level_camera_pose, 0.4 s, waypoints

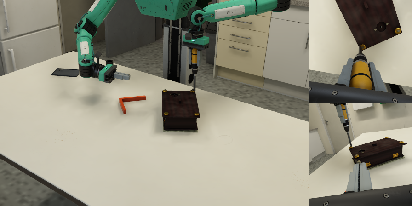R -122 723 1689, 95 9 -29, -29 1 -96, 2. L 187 634 1655, 2 100 -3, -80 3 60, 29. Base. Camera 860, 0 45 89, 100 -1 0
R470681672595509471471501404002 L547658664502600497420503560029 B500500500

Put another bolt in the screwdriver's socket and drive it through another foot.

R470681672595509471471501404000 L546659665499600499420500561020 B500500499
